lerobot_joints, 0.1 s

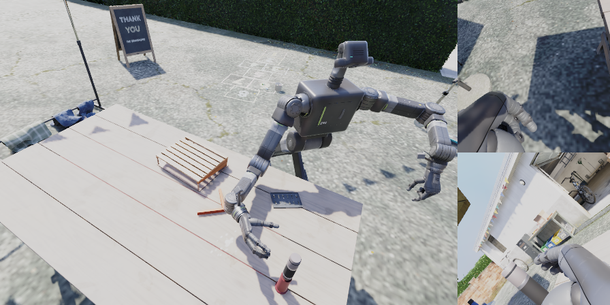R joints 20 28 37 69 102 -55 2, 548 -510 189, 65 76 5, 75 -65 13, 96, tips 15 -12 123, 21 106 124, 4 106 125, -13 107 122, -28 104 102. L joints 82 64 -86 105 82 -58 32, 472 252 125, -26 -16 -95, -94 26 21, 22, tips 15 -21 124, 15 -73 125, 6 -43 74, -10 -40 66, -21 -39 60. Torso joints 272. Base. Camera 921 -814 948, -72 24 -65, 27 96 5
{"right_j1.pos": 20.5, "right_j2.pos": 27.5, "right_j3.pos": 37.3, "right_j4.pos": 68.6, "right_j5.pos": 102.2, "right_j6.pos": -54.6, "right_j7.pos": 1.9, "right_grip.pos": 100, "right_thumb_x.pos": 14.9, "right_thumb_y.pos": -12.5, "right_thumb_z.pos": 122.8, "right_index_x.pos": 21.1, "right_index_y.pos": 106.0, "right_index_z.pos": 123.9, "right_middle_x.pos": 3.7, "right_middle_y.pos": 106.0, "right_middle_z.pos": 125.1, "right_ring_x.pos": -12.8, "right_ring_y.pos": 106.6, "right_ring_z.pos": 121.5, "right_little_x.pos": -27.8, "right_little_y.pos": 104.0, "right_little_z.pos": 102.4, "left_j1.pos": 81.8, "left_j2.pos": 63.7, "left_j3.pos": -86.2, "left_j4.pos": 104.9, "left_j5.pos": 81.6, "left_j6.pos": -57.7, "left_j7.pos": 31.9, "left_grip.pos": 23, "left_thumb_x.pos": 14.7, "left_thumb_y.pos": -20.9, "left_thumb_z.pos": 124.1, "left_index_x.pos": 14.7, "left_index_y.pos": -73.1, "left_index_z.pos": 125.1, "left_middle_x.pos": 6.3, "left_middle_y.pos": -43.4, "left_middle_z.pos": 73.8, "left_ring_x.pos": -10.1, "left_ring_y.pos": -39.9, "left_ring_z.pos": 65.9, "left_little_x.pos": -21.4, "left_little_y.pos": -39.3, "left_little_z.pos": 59.6, "t1.pos": 271.9, "forward.pos": 0.0, "left.pos": 0.0, "turn_left.pos": 0.0}

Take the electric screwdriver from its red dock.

{"right_j1.pos": 29.5, "right_j2.pos": 29.4, "right_j3.pos": 36.2, "right_j4.pos": 53.2, "right_j5.pos": 103.4, "right_j6.pos": -56.6, "right_j7.pos": -6.8, "right_grip.pos": 100, "right_thumb_x.pos": 15.0, "right_thumb_y.pos": -12.6, "right_thumb_z.pos": 122.8, "right_index_x.pos": 21.1, "right_index_y.pos": 106.1, "right_index_z.pos": 123.8, "right_middle_x.pos": 3.7, "right_middle_y.pos": 106.2, "right_middle_z.pos": 125.1, "right_ring_x.pos": -13.0, "right_ring_y.pos": 106.6, "right_ring_z.pos": 121.3, "right_little_x.pos": -27.7, "right_little_y.pos": 104.1, "right_little_z.pos": 102.5, "left_j1.pos": 81.8, "left_j2.pos": 63.7, "left_j3.pos": -86.2, "left_j4.pos": 104.9, "left_j5.pos": 81.6, "left_j6.pos": -57.7, "left_j7.pos": 31.9, "left_grip.pos": 23, "left_thumb_x.pos": 14.9, "left_thumb_y.pos": -20.3, "left_thumb_z.pos": 124.0, "left_index_x.pos": 14.6, "left_index_y.pos": -72.5, "left_index_z.pos": 125.0, "left_middle_x.pos": 6.3, "left_middle_y.pos": -43.4, "left_middle_z.pos": 73.5, "left_ring_x.pos": -10.1, "left_ring_y.pos": -39.9, "left_ring_z.pos": 66.0, "left_little_x.pos": -21.3, "left_little_y.pos": -39.3, "left_little_z.pos": 59.7, "t1.pos": 271.9, "forward.pos": -0.1, "left.pos": 0.0, "turn_left.pos": 0.0}
